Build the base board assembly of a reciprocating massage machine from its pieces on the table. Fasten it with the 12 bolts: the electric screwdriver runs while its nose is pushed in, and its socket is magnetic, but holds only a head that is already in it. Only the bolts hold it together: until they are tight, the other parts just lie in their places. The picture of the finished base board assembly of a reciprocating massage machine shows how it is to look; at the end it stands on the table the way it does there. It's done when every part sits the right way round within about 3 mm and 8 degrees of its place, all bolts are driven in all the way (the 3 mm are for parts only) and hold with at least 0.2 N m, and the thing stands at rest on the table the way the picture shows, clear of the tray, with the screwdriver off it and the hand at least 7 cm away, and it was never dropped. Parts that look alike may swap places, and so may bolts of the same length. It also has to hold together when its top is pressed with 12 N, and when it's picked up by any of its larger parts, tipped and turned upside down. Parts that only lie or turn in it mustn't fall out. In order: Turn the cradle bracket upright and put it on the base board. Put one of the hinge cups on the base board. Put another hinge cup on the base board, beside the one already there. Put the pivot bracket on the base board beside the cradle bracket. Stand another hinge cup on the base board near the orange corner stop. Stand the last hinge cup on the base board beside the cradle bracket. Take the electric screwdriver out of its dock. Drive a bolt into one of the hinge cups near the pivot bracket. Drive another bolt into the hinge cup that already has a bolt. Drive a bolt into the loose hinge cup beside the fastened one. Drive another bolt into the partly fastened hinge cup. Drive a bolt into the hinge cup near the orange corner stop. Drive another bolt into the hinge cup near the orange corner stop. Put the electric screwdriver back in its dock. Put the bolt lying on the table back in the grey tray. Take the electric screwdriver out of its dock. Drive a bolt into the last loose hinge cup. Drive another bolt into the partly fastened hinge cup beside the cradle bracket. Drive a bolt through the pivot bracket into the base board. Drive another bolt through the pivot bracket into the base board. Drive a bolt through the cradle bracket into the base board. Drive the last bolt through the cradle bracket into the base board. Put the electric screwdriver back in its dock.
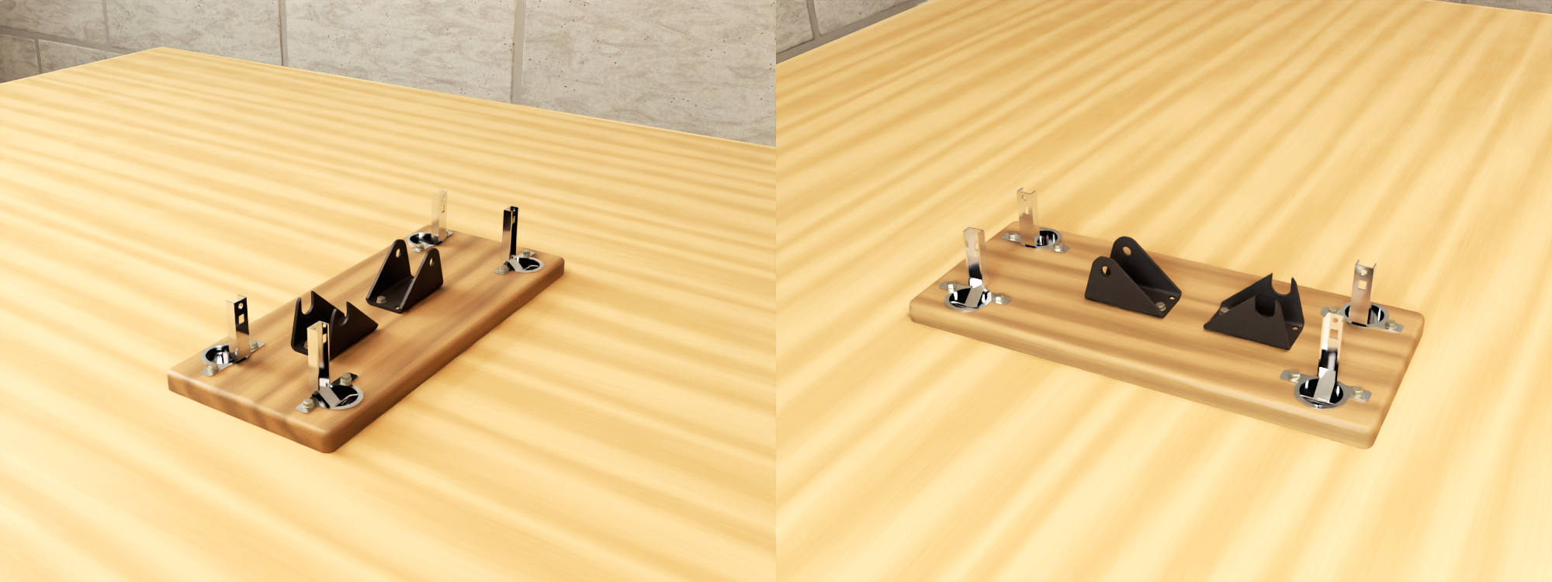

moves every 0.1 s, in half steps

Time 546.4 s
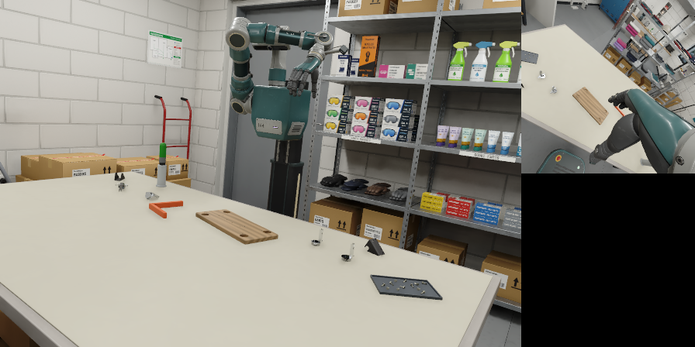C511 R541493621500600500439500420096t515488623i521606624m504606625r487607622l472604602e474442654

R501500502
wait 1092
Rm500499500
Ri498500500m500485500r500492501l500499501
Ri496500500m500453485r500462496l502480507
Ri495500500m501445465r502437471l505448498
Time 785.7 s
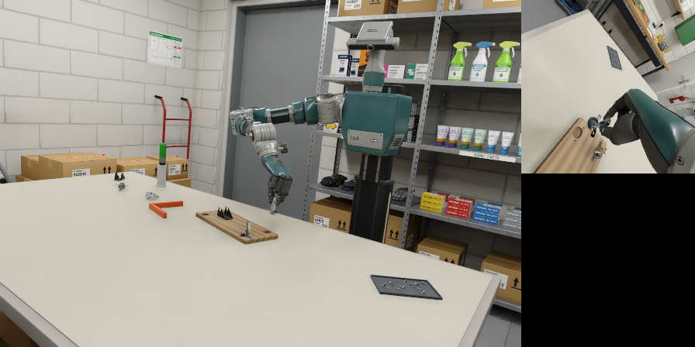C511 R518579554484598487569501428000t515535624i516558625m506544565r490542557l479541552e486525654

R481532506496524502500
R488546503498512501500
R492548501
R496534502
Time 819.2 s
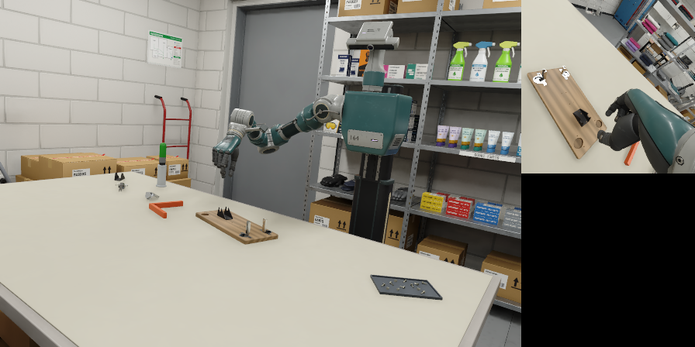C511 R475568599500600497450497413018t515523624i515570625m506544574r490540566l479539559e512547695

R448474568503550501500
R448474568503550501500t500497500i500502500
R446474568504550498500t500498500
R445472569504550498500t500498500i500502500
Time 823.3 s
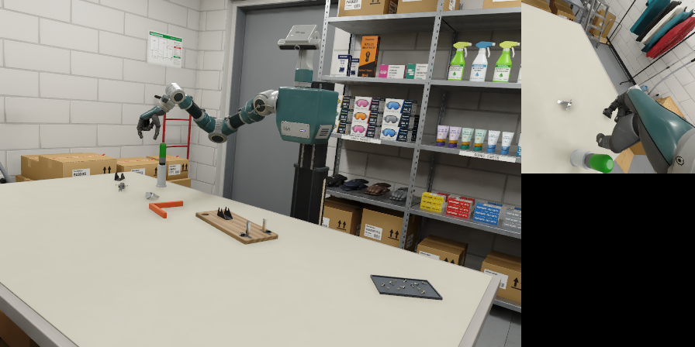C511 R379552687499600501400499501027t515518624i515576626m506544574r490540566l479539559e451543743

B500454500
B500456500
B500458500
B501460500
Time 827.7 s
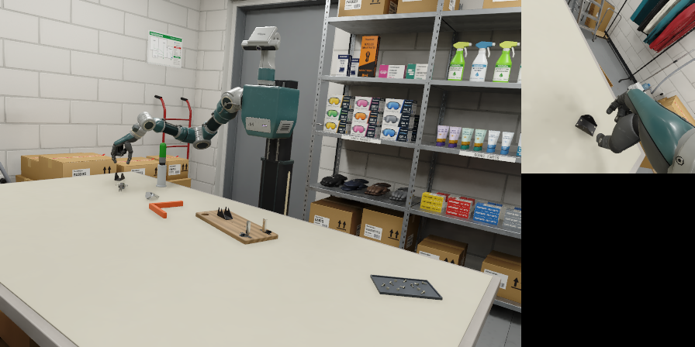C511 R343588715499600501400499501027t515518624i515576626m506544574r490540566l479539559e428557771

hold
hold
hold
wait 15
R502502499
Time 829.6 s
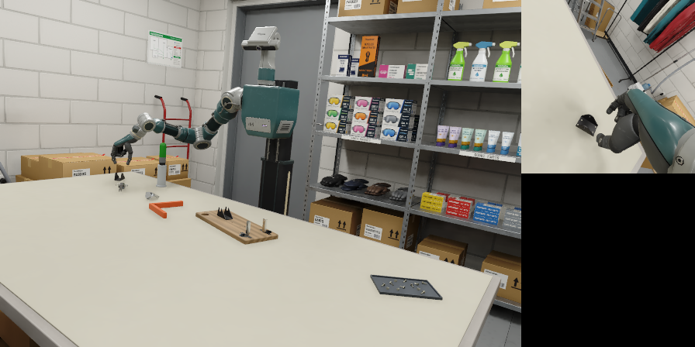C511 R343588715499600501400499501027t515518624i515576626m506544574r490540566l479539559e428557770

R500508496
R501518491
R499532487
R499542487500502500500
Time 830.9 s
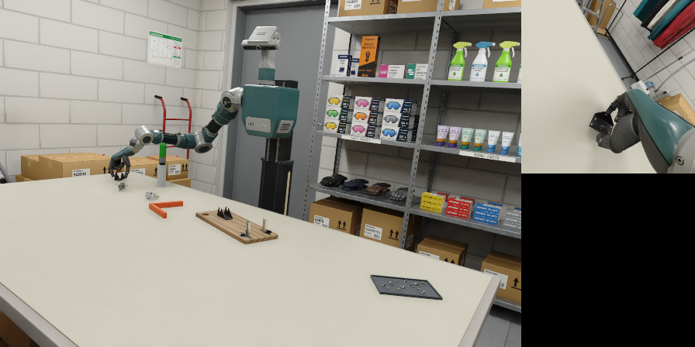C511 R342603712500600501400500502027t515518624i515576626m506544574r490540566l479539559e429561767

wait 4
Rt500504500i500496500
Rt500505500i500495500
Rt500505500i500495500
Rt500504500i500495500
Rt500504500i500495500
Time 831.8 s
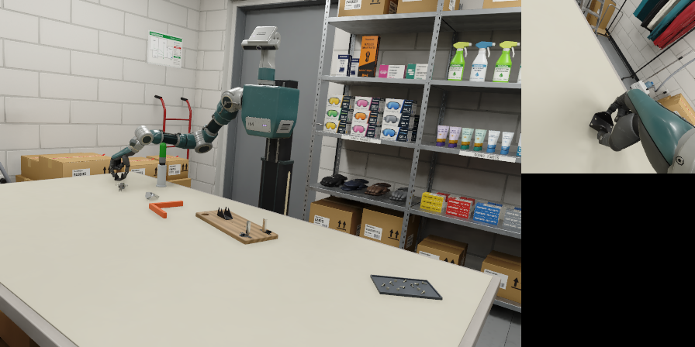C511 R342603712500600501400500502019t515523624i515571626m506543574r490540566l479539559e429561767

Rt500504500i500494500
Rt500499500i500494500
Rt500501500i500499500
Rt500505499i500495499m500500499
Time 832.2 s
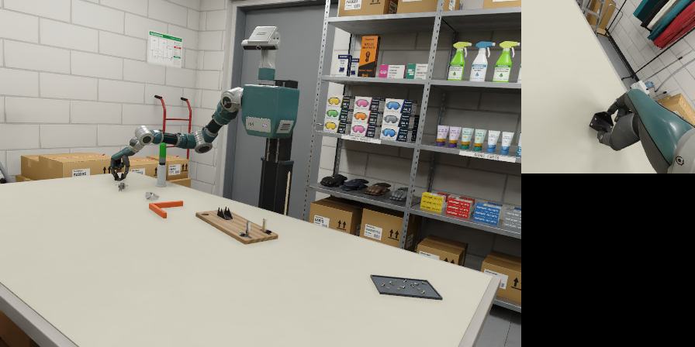C511 R342603712500600501400500502017t515523625i515567626m506543574r490540566l479539559e429561767

Rt501511498i501492498m500500497r500500497l500500498
Rt501512497i501490497
Rt501512497i501489497m500500497r500500497l501500497
Rm500500497r500500497
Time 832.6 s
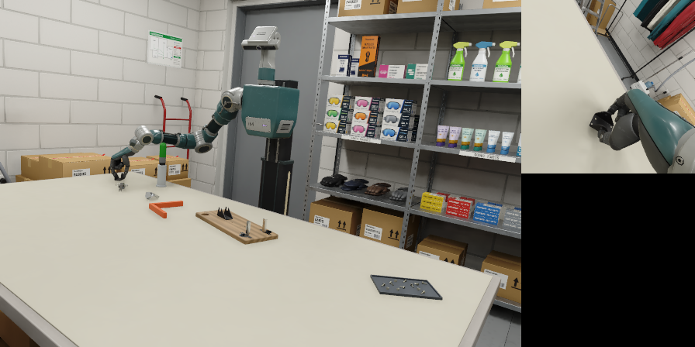C511 R342603712500600501400500502015t515525624i515566626m506544572r490540563l479539558e429561767

Rt501511498m500500497r500500497l501501498
R503498501i502489497m500500497r500500497l500500498
Rm500500497r500500497l500500498
Rm500500497l500500498
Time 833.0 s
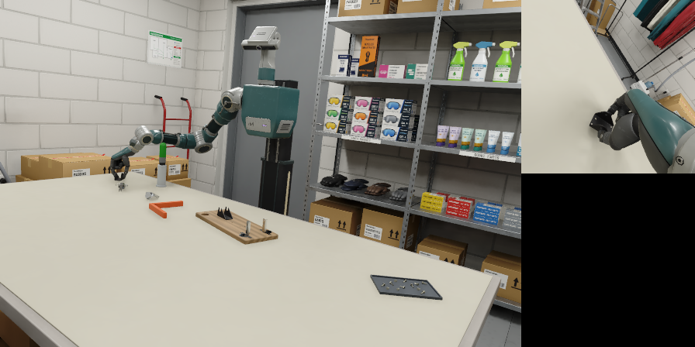C511 R342603712500600501400500502015t515525624i515566625m507544568r490540560l479539555e430561767

Rm500500497r500501498l500501498
Rm500500497r500501498l500501498
hold
Rm500501498r499501499l500501499
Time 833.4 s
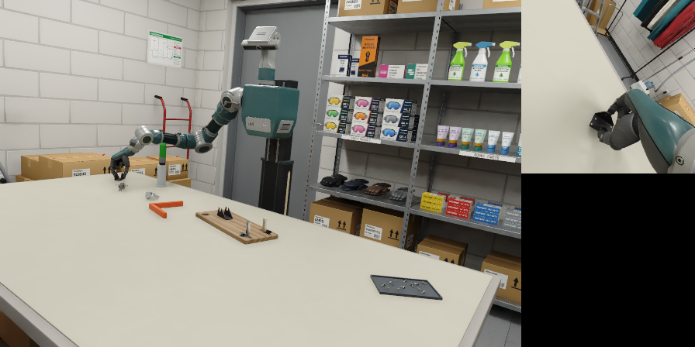C511 R342603712500600501400500502015t515525624i515566625m507544563r490541557l479541552e430561767

Rl500501499
Rr500501499
Rr500502499l500501499
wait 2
R502492499
R502480499
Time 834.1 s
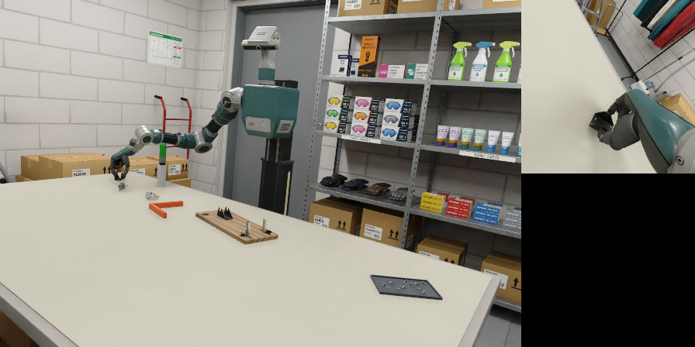C511 R342602712500600501400500502015t515525624i515566625m507545563r490543556l478542551e429561767

R502460499
R503440501
R503428501
R502424499
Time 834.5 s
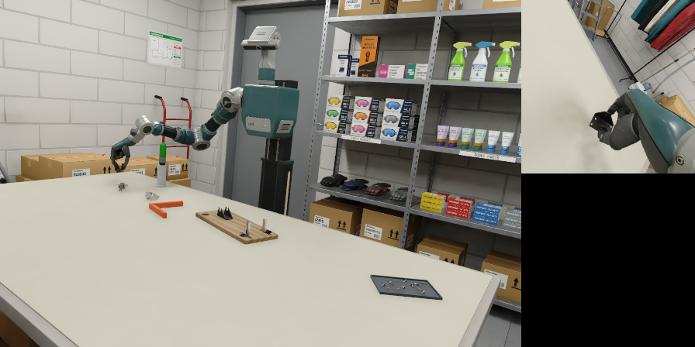C511 R342589712499600501400499502015t515525624i515566625m507545563r490543556l478542551e427558768

R502422499
R502422499e475472506
R503424501
R503424501
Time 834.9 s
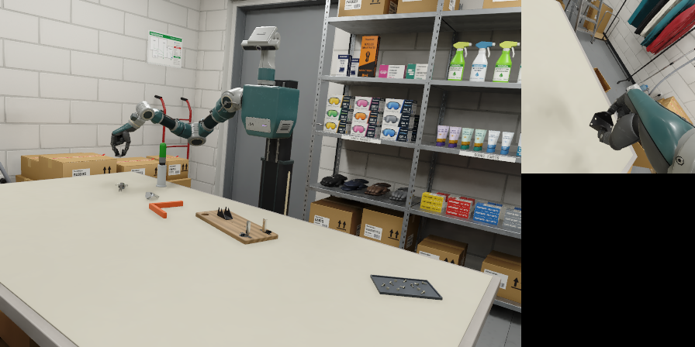C511 R342573712499600501400499502015t515525624i515566625m507545563r490543556l478542551e422553769

R503424501
R500424500
R500424500
R502424499e471462499
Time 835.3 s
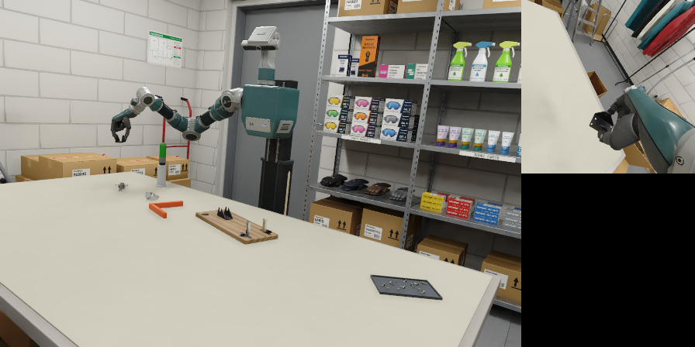C511 R342559712499600501400499502015t515525624i515566625m507545563r490543556l478542551e416547768

R509432492500498500500t500511497
R524446479500496500500
R540464461500494500500
R557484445500492500500t501511498
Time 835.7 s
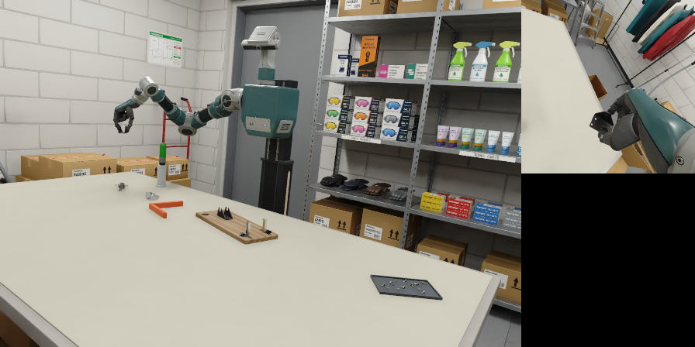C511 R348547706499600501400499498015t514525624i515566625m507545563r490543556l478542551e411541767

R567494437500490500500e489488494
R568498434500488500500
R567498432500488500500e480472493
R569500432499488498500e472444501
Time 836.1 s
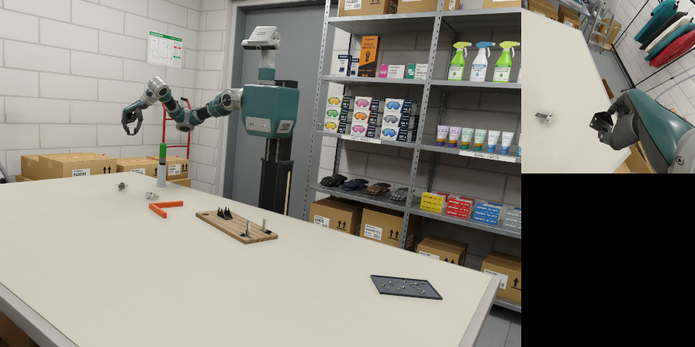C511 R362547691499600501401499490015t514525624i515566625m507545563r490543556l478542551e407536766

R571498431499488498500
R571496431499488498500e466450477
R568496434500490500500
R562498437498490501500
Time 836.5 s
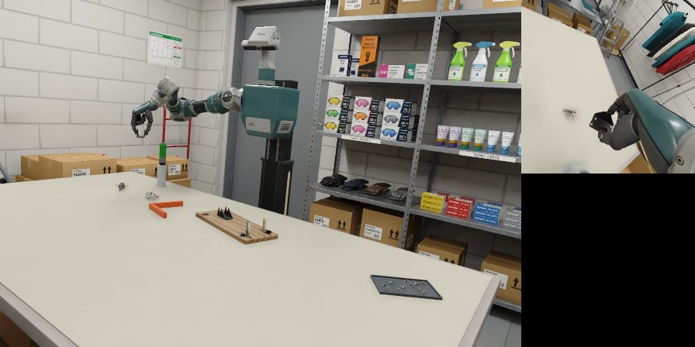C511 R377547677498600502402499482015t514525624i515566625m507545563r490543556l478542551e400524761

R561498435497490499500e475526437
R567498432499490498500e473518427
R570498434500488500500e472510423
R569498432500488500500e475504420
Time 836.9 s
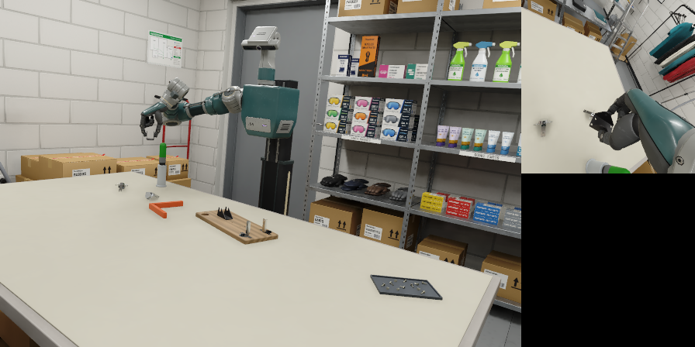C511 R391547662499600501404499474015t514525624i515566625m507545563r490543556l478542551e393529744

R569498432500488500500e477494416
R569498432500488500500e477474421
R567498432499488498500e480462422
R567498432499490498500e483458420
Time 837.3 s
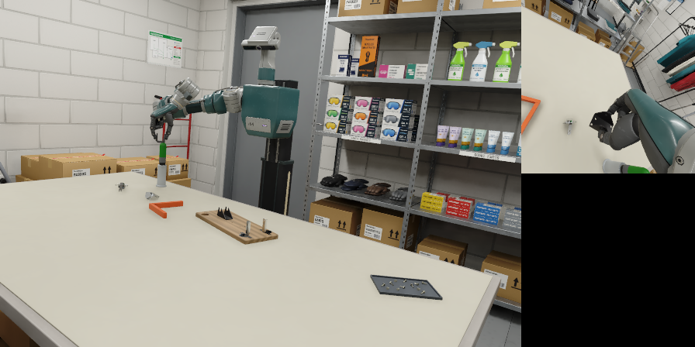C511 R405547647499600501406499466015t514525624i515566625m507545563r490543556l478542551e389525725

R568498434500488500500e490462415
R570498434500488500500e497466412
R570498434499488498500e506470411
R570496434499490498500e511468413
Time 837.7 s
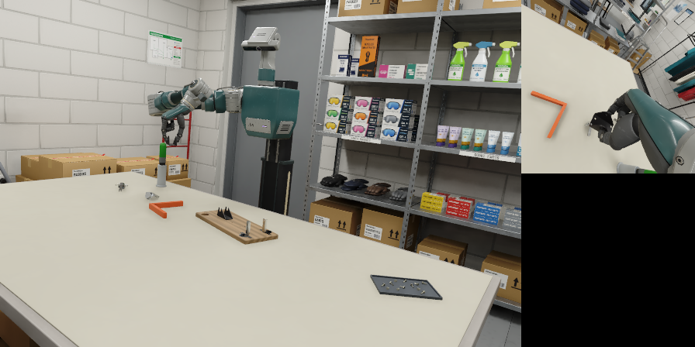C511 R420547632499600501409499458015t514525624i515566625m507545563r490543556l478542551e388518704

R568496436500490500500e517456417
R568498434500488500500t502512498e520442420
R570500434500488500500e524434423
R568498434500488500500e533432425
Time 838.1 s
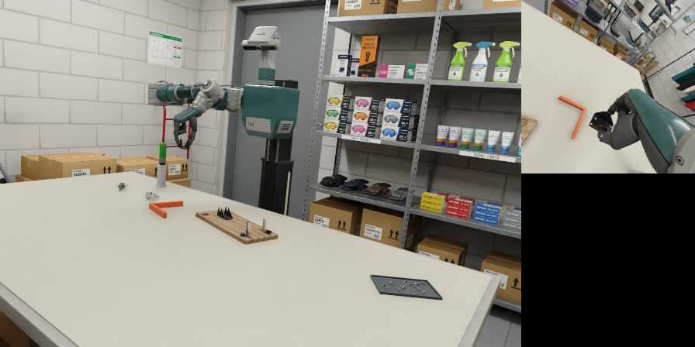C511 R434546618498600502413499450015t515525625i515566625m507545563r490543556l478542551e393506685

R568494434500488500500e539426429
R570500434500488500500e546438430
R568500434498490501500
R566498435497490499500e547490437
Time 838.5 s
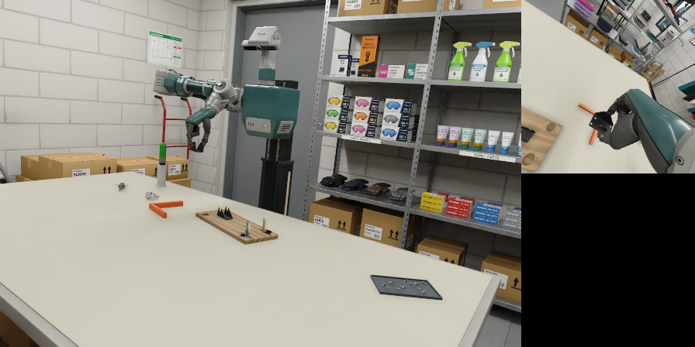C511 R447547605498600502417499444015t515525625i515566625m507545563r490543556l478542551e403494669

R559510445499490498500
R543526462500492500500
R527544478
R512554488t500511497
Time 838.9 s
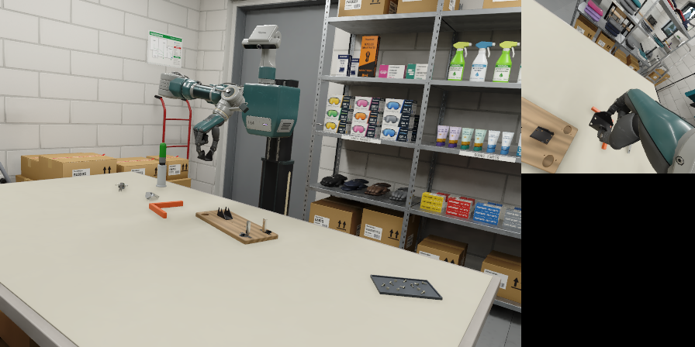C511 R457554595498600502420500439015t515525625i515566625m507545563r490543556l478542551e411496659

R507562497
R506564499e504532494
R506564499
R504564500i501490498
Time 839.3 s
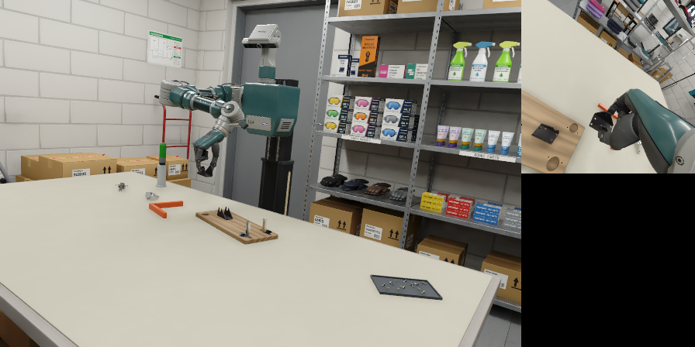C511 R457568595498600502420500439015t515525624i515566625m507545563r490543556l478542551e412504658

R504566498e504550498
R504562498t501512497
R504554498
R504536498i502489497
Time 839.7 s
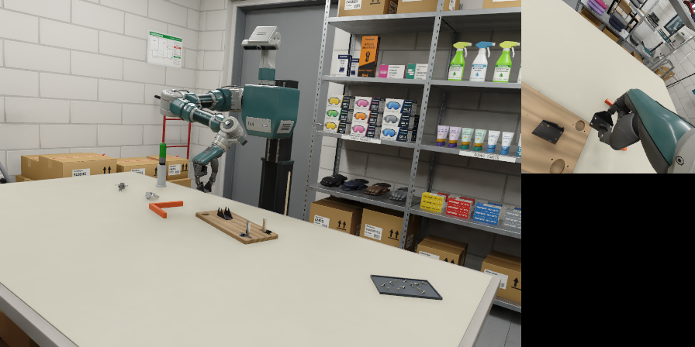C511 R458581594498600502420500440015t515526624i515567626m507545563r490543556l478542551e413513657

R504524500t501510498
hold
R503502501
hold
hold
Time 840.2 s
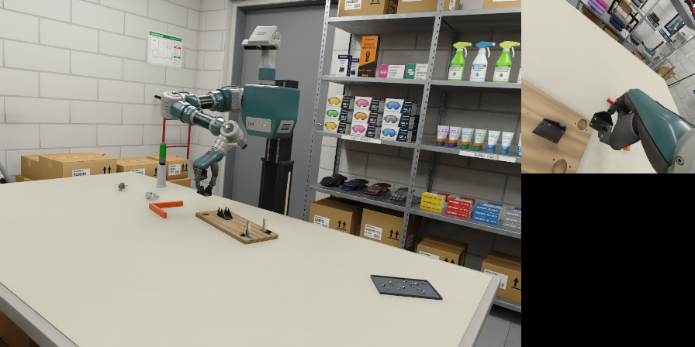C511 R458583594498600501420500439015t515525624i515566626m507545563r490543556l478542551e414515657

hold
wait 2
B500504500
B500515500
B500529500
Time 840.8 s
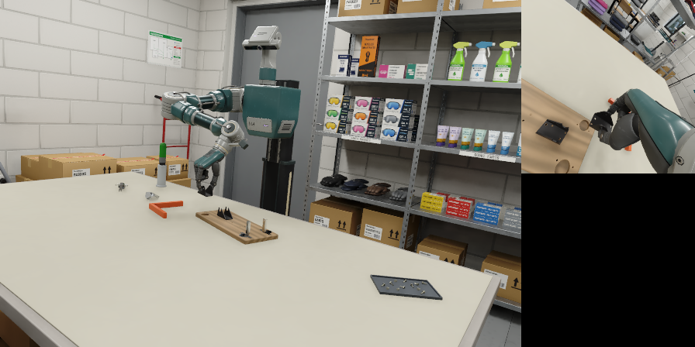C511 R460583592499600501420500440015t515525624i515566626m507545563r490543556l478542551e415515656

B499542500
B499551500
B499555500
B499554500
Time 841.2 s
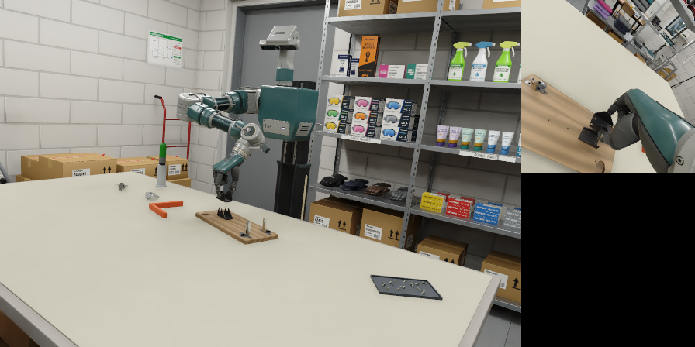C511 R479583578498600502420500439015t515525624i515566626m507545563r490543556l478542551e433515643

B499548500
B499540500
B500528500
B500514500
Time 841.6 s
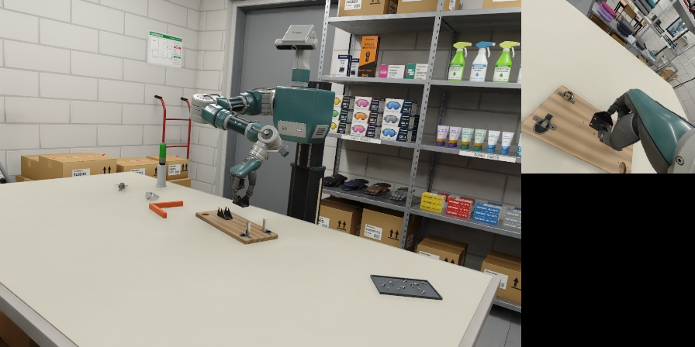C511 R492583568498600502420499439015t515525624i515566626m507545563r490543556l478542551e447515633

hold
hold
hold
Rt502511497
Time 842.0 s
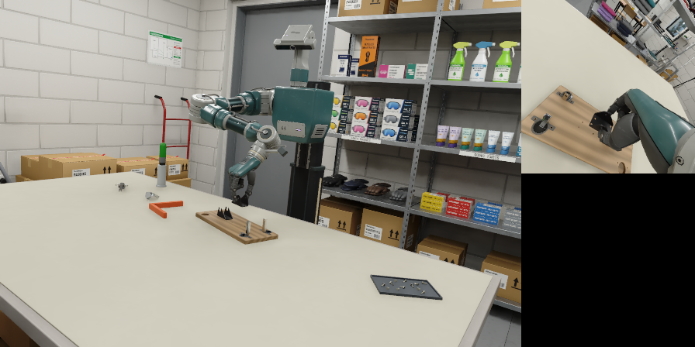C511 R491583569499600501420500440015t515525624i515566626m507545563r490543556l478542551e447515632

hold
hold
Rt501511498
hold
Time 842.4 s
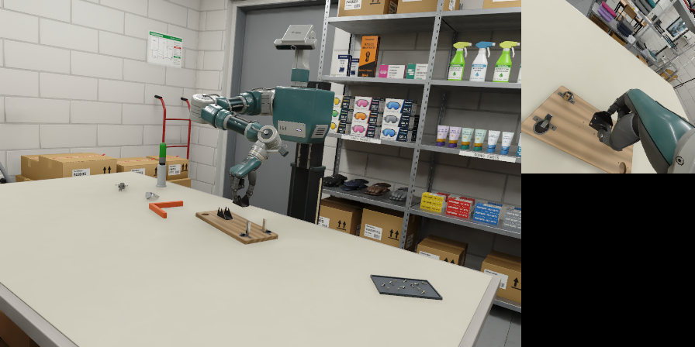C511 R491583569498600501420500439015t515525624i515566626m507545563r490543556l478542551e447515632

hold
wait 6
R503500501
R502506499
R502514499
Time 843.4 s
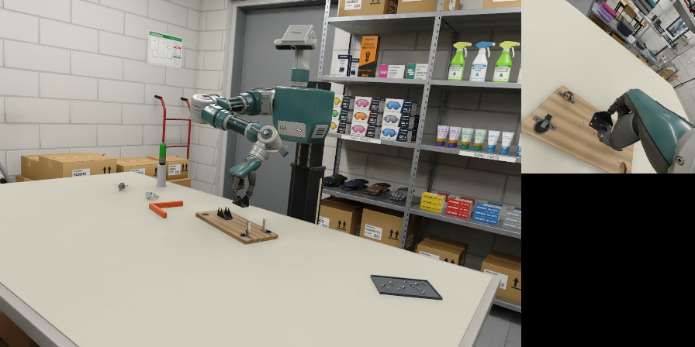C511 R491584569498600501420500439015t515525624i515566626m507545563r490543556l478542551e447516632

R504526498
R504538498
R503544497t500511497
R503542497
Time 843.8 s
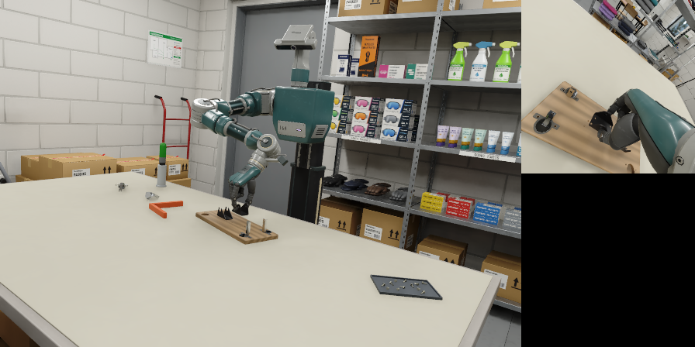C511 R492591568498600502420500439015t515525624i515566626m507545563r490543556l478542551e449520632

R504530498
R504518498t501511498e506506498
R502508499
hold
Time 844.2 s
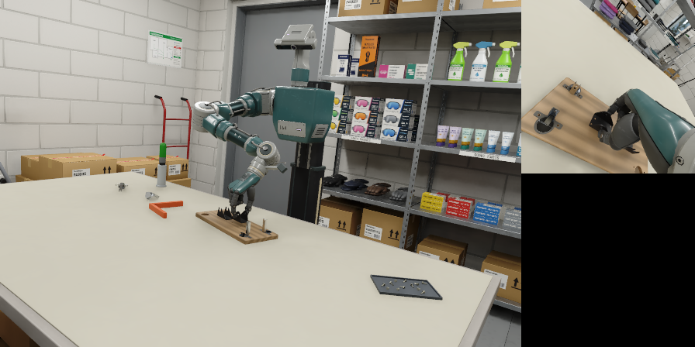C511 R492596568498600501420500439015t515525624i515566626m507545563r490543556l478542551e450523632

hold
hold
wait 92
R501504502
R501510502499500503500
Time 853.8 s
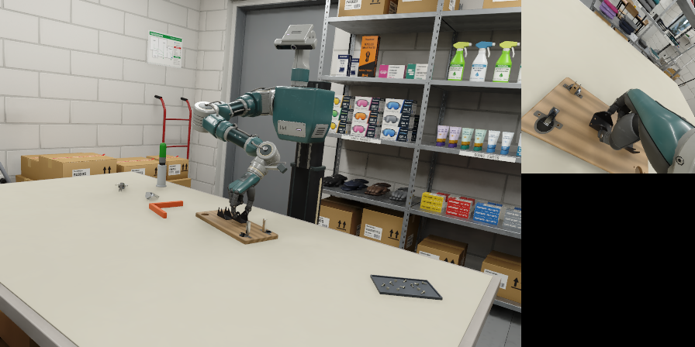C511 R492597568498600501420500439015t515525624i515566626m507545563r490543556l478542551e450523632

R499514503497500503500
R502512504
R502510504
R503506501
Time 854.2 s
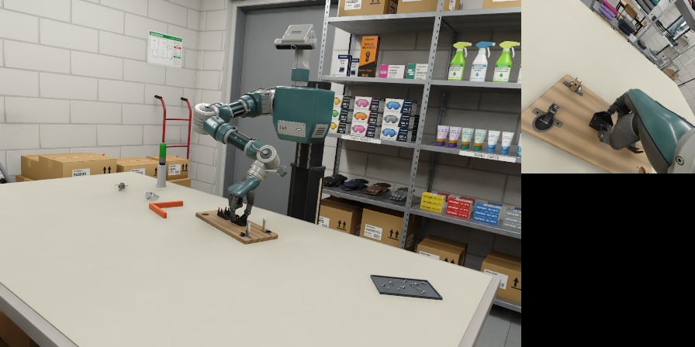C511 R491599568497600500420498439015t515525624i515566626m507545563r490543556l478542551e450525632

R502502499
R502502499
R502504499t502511497
R503502503
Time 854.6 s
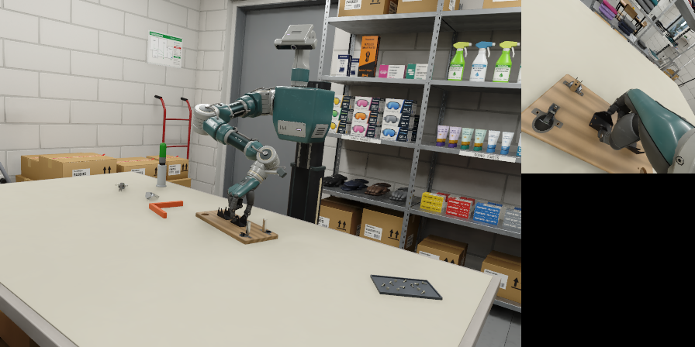C511 R491600568497600500420498439015t515525624i515566626m507545563r490543556l478542551e450525632

hold
R502502504t501510498
R501502502
hold
R503502501
hold
hold
hold
hold
hold
hold
hold
hold
hold
hold
hold
hold
hold
hold
hold
hold
hold
hold
hold
hold
Rt500510498
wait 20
Ri501488497
hold
hold
hold
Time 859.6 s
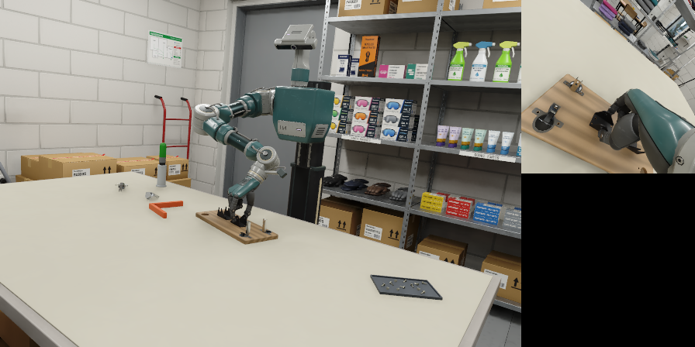C511 R491600568497600500420498439015t515526624i515567625m507545563r490543556l478542551e450525632

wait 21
Rt500510498
hold
hold
hold
hold
hold
hold
hold
hold
hold
hold
hold
hold
hold
hold
hold
hold
hold
hold
hold
hold
Rt500509498i502489497
Rt500508498
Ri502490498
Rt500506499i501492498
R503500501t500502500i500497500
R503498501t500499500i500501500
R503490501t500499500i500501500
R501480502t500498500i500502500
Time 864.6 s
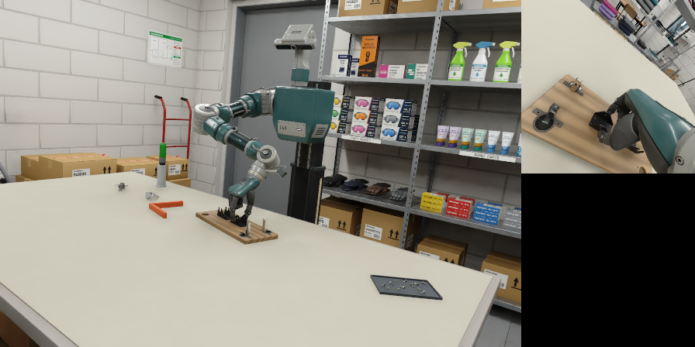C511 R491599568497600500420498439018t515524624i515569626m507545563r490543556l478542551e450525632

R500466500t500498500i500502500e494476496
R503456501t500495500i500506500m500500501r500500501l500500501
R503462501t500495500i500506500m500499505r500498504l500498504
R503474501m500498507r500499503l500499503
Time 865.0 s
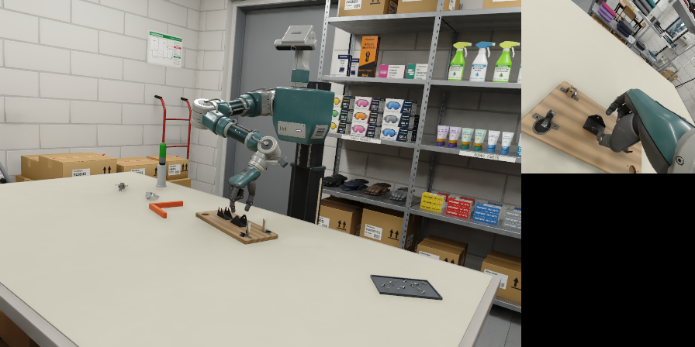C511 R491591568497600500420498439024t515520624i515574626m507544564r490542557l478542552e449520632

R502486499m500498508r500498506l501498505
Rm500500506r500499505l500500503
Rm500501504r500500504l500500503
Rr500500502l500500502
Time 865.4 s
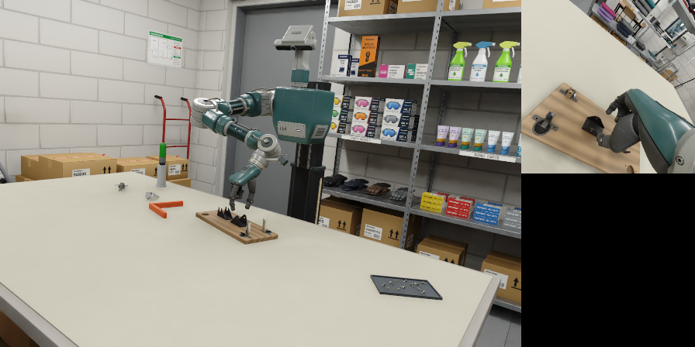C511 R491590568497600500420498439026t515518624i515575626m507543573r490541564l478540557e449519632

Rr500500503l501499503
hold
hold
Rm500500501
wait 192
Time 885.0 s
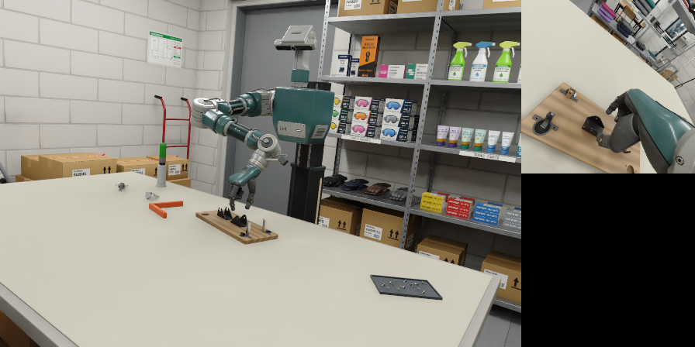C511 R491590568497600500420498439026t515518624i515575626m507544574r490541566l479539560e449519632

Re501520506
Re499556518
Re503578527
Re508584529
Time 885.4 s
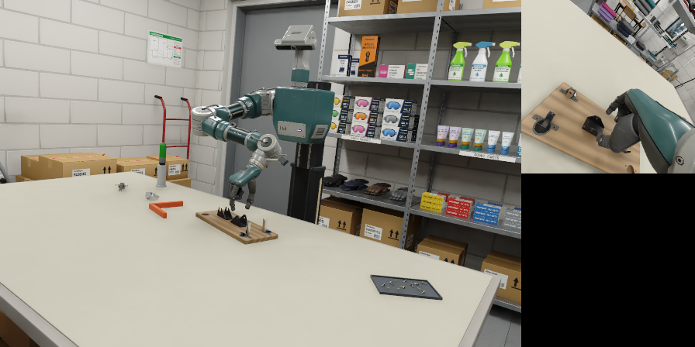C511 R491590568497600501420498439026t515518624i515575626m507544574r490541566l479539560e449529635

Re514582529
Re521580528
Re527576528
Re533572527
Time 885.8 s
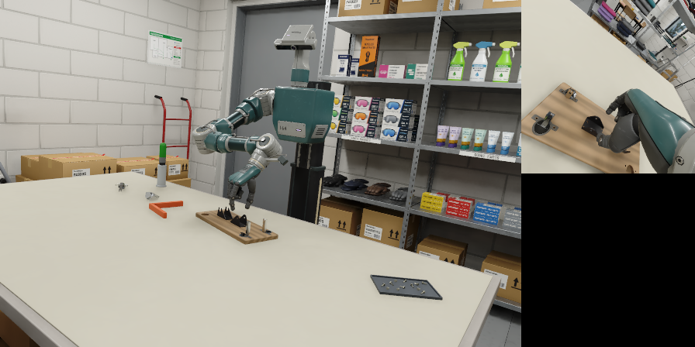C511 R491590568497600500420498440026t515518624i515575626m507544574r490541566l479539560e453546641

Re540570527
Re545566524
Re544556521
hold
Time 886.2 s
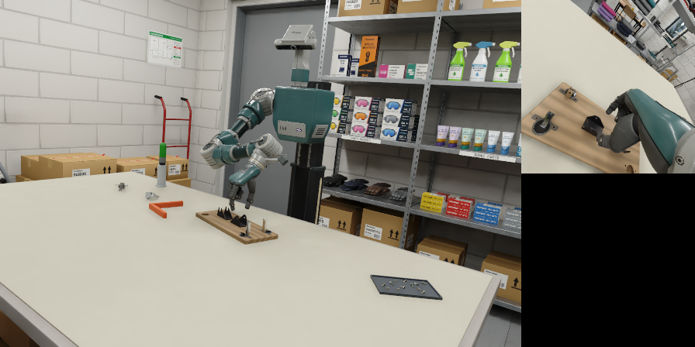C511 R491590568497600501420498440026t515518624i515575626m507544574r490541566l479539560e462560647

hold
hold
hold
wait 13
R499496503
